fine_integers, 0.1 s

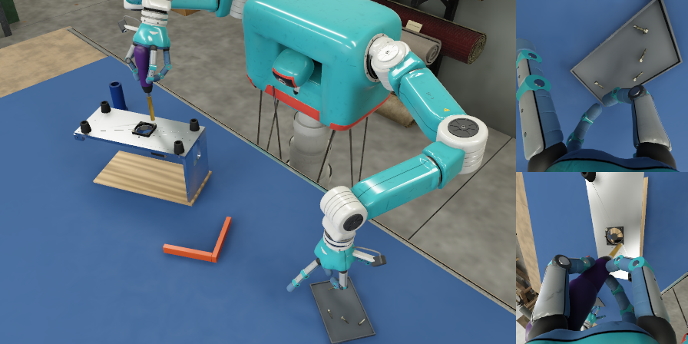R 526 -109 309, 39 14 -91, -84 45 -29, 24, tips 0 -22 121, 16 0 118, 0 15 118, -20 0 120. L 496 468 45, 0 0 -100, 41 91 0, 6, tips 0 10 111, 96 0 108, 0 -10 111, -96 0 108. Base. Camera 1054 800 910, -53 -53 -66, -71 70 1
52595,-10897,30892,-14481,23013,-1290,2366,0,-2200,12062,1641,0,11778,0,1506,11816,-2007,0,12008,49633,46822,4520,6527,30717,6,642,0,984,11122,9635,0,10848,0,-999,11099,-9615,0,10833,0,0,0

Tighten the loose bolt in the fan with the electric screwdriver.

52419,-10754,30740,-14478,23008,-1296,891,-100,296,10369,-358,-1100,10577,-500,204,11115,1193,-1000,9604,49602,46826,4534,6527,30717,7,658,0,996,11129,9580,0,10856,0,-1031,11072,-9541,0,10892,1,3,-1
